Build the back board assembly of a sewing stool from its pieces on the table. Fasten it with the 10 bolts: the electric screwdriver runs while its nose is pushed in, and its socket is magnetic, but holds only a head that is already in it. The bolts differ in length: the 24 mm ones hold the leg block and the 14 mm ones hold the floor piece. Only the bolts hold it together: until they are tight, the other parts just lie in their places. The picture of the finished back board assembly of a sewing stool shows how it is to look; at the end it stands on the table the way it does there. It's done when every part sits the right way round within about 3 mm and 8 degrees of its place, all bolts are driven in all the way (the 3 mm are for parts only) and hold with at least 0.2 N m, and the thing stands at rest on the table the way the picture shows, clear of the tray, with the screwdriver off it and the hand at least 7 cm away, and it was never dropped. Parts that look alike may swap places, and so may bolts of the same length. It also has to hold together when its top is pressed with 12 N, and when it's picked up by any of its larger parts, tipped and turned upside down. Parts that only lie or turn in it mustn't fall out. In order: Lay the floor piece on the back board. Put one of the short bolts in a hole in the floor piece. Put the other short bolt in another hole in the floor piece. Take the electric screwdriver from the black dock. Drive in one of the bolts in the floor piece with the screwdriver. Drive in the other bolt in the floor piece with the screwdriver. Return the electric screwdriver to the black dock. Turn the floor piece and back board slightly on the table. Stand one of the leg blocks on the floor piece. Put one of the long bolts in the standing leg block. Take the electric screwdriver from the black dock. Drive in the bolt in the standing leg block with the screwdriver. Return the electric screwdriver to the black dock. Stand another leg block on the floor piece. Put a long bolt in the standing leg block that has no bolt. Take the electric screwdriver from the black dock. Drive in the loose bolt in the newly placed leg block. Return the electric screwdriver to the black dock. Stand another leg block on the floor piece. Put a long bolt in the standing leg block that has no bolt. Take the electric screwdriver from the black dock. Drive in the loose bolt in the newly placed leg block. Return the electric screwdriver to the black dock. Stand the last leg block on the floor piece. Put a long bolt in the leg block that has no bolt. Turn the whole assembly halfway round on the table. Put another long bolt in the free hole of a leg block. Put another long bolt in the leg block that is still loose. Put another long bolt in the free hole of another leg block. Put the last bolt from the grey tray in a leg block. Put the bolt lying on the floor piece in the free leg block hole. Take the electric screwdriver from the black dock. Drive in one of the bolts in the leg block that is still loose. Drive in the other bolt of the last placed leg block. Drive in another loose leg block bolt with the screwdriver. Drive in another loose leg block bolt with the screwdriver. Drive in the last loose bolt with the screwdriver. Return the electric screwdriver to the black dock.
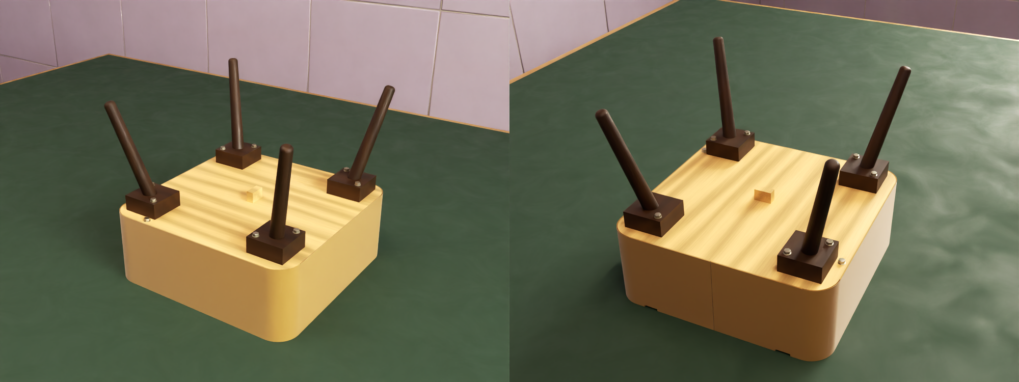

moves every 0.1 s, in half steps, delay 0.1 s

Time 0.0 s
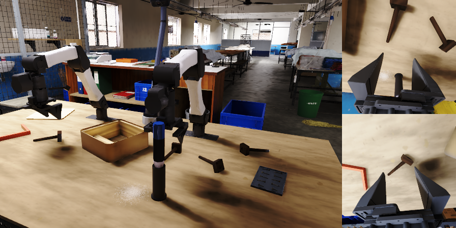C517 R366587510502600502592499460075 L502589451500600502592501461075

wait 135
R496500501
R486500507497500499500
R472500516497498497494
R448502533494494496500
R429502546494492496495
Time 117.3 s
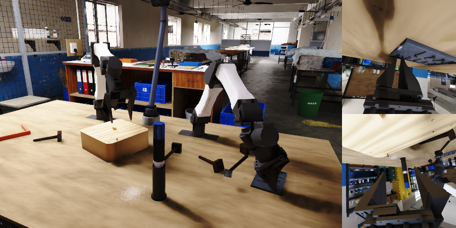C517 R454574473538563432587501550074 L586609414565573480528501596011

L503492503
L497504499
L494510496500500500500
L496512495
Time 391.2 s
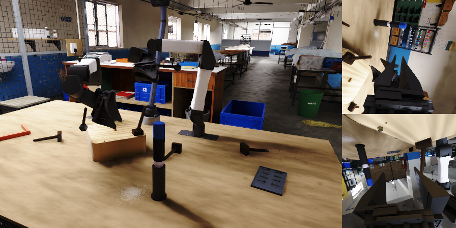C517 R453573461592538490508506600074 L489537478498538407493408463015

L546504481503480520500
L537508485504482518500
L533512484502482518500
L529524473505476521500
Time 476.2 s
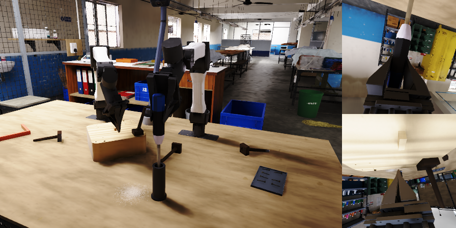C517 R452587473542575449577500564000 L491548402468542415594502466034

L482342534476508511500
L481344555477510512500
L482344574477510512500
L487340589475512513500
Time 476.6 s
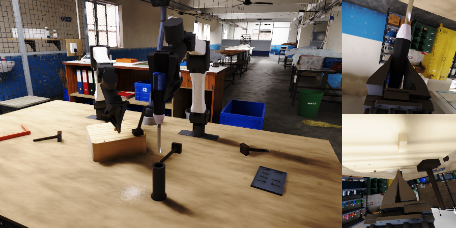C517 R452587472542575449577500564000 L490535407466542416593502463034

L494332598471512514500
L501334604471510514500
L503344605472510512500
L503362605474508511500
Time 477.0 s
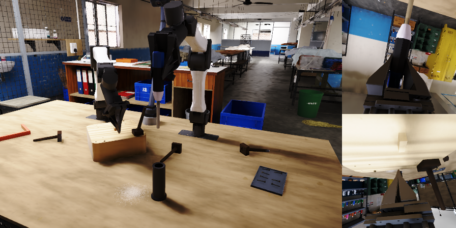C517 R452587472542575449577500564000 L489521424461543419591503458034

L503382603476508511500
L494408596481510511500
L480426592482514510500
L461436594483518512500
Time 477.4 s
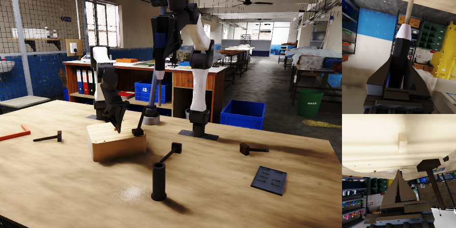C517 R452587472542575449577500564000 L489510444455542422587503451034

L449442601482520515500
L448450605484522516500
L453458608486522515500
L462462609488522515500
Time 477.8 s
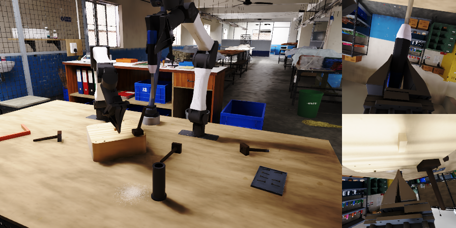C517 R452587472542575449577500564000 L481508461445542428580503440034

L468466607489522517500
L471466599488522519500
L472472584486522522500
L464486555486522522500
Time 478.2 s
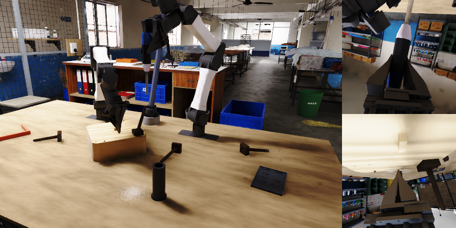C517 R452587472542575449577500564000 L474510484432542440567504426034

L456504524488520521500
L449524493488516521500
L446536474488514519500
L456540467488512519500
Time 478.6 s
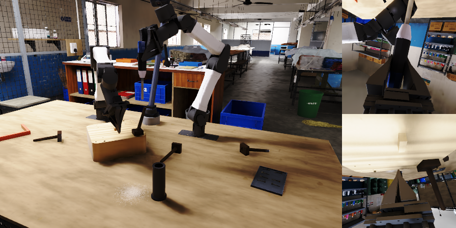C517 R452587473542575449577500564000 L468519489425541448558504419034

L468532471486510520500
L484514478485508522500
L494494483
L499476485
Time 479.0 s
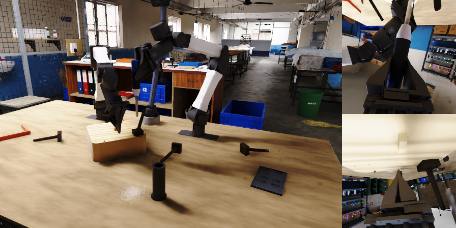C517 R452587473542575449577500564000 L463536485422542454553504415034

L500464487
L497456491486502520500
L494450489
hold
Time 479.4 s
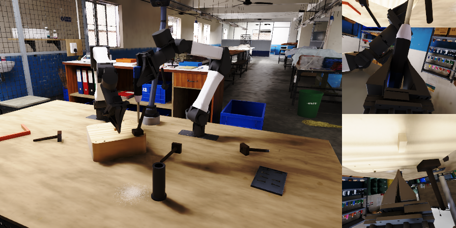C517 R452587473542575449577500564000 L465541484422541454552504415034

L490446491
hold
hold
hold
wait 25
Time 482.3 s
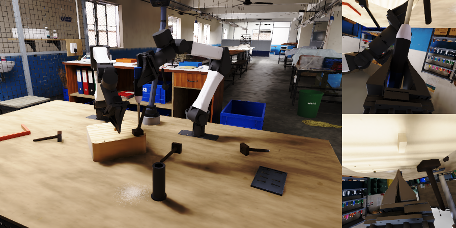C517 R452587473542575449577500564000 L465541484422542454552504415034

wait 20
L488446491
L490446491
L490450489
L490450489484500521500
L490452489483500519500
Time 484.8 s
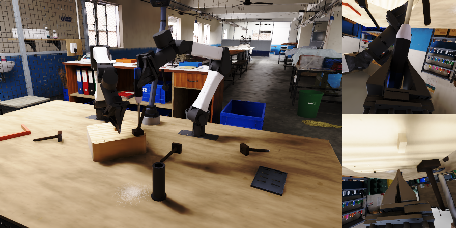C517 R452587473542575449577500564000 L465543484422542454552504415034

L490452489
L492452488
L490452489
L490450489483500519500
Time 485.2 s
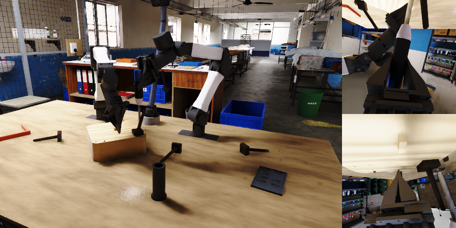C517 R452587473542575449577500564000 L466544484422542454552504415034

L488452489
L490454489485500518500
L490460491487500517500
L491464493488500515500
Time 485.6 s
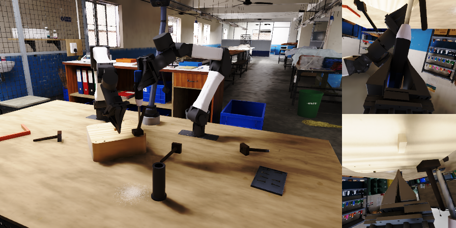C517 R452587473542575449577500564000 L466545483422542454552503415034

L493468492489500512500
hold
hold
hold
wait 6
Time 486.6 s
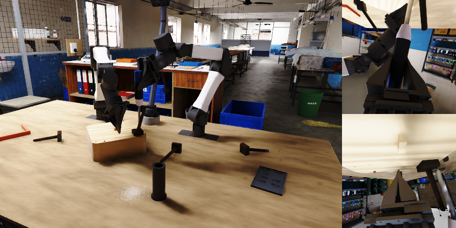C517 R452587473542575449577500564000 L466545483422541454552503415034

hold
hold
hold
hold
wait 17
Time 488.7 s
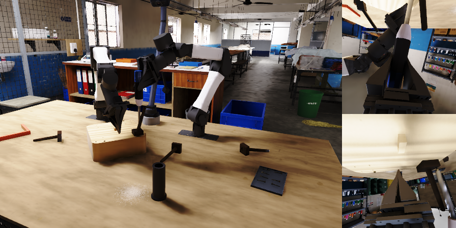C517 R452588473542575449577500564000 L466545483422541454552503415033

hold
hold
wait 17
L494474496491500510500
L497484503496502506500
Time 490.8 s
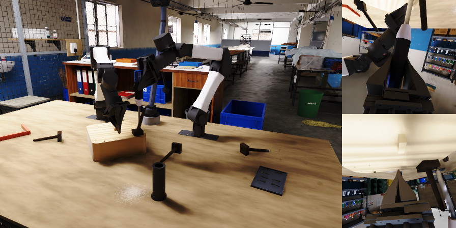C517 R452588473542575449577500564000 L466545484422541454552503415033

L498488507498502505500
L496482508498502507500
L492476503495500510500
L491468493491498512500
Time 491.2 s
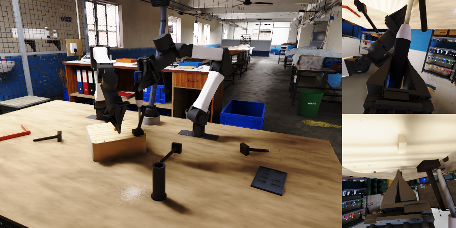C517 R452588473542575449577500564000 L466546484422542454552503414033

L490464484489498512500
L492466484489498510500
L495470487490500508500
L503480490493500505500
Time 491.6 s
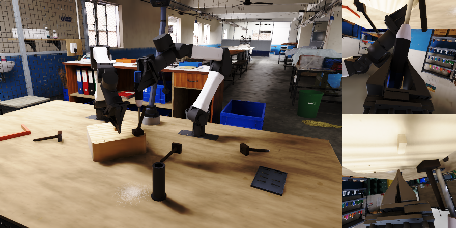C517 R452588473542575449577500564000 L466546484422542454552502415033

L509488495494500502500
L511494500496500501500
L508496504499500503500
L505496507
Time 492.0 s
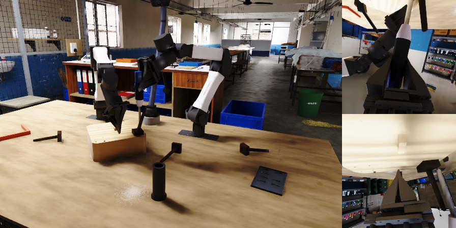C517 R452588473542575449577500564000 L466546484422542454552503414033

L499492509499500504500
L493486505498500507500
L486478503497502510500
L482468498494500513500
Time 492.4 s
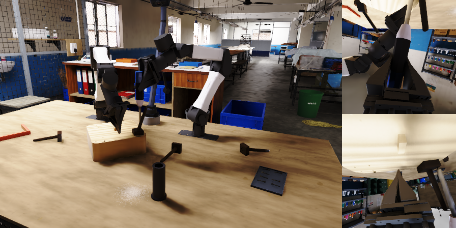C517 R452588473542575449577500564000 L466546484421542454552503414033

L482462491492500513500
L485462486489500512500
L487462481
L491466482489500510500
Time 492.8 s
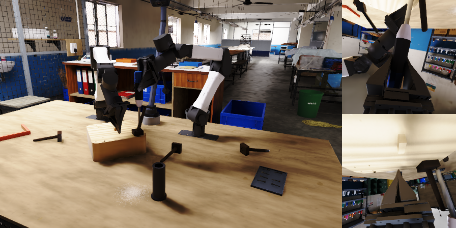C517 R452588473542575449577500564000 L466546484422541454552503415033

L496472482490498508500
L504484488492498503500
L509492495496500501500
L507494502498500501500
